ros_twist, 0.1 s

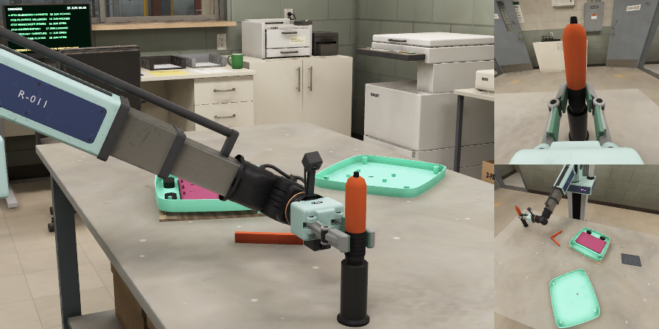R 596 -356 125, -1 -100 1, -100 1 -1, 29. Base. Camera 58 -1190 473, 39 89 -23, 91 -41 -1

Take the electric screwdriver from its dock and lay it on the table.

twist: {linear: {x: -0.007, y: -0.007, z: 0.080}, angular: {x: 0.00, y: 0.00, z: 0.00}}
gripper: {position: 0.020}
cmd_vel: {linear: {x: 0.000, y: 0.000}, angular: {z: 0.00}}
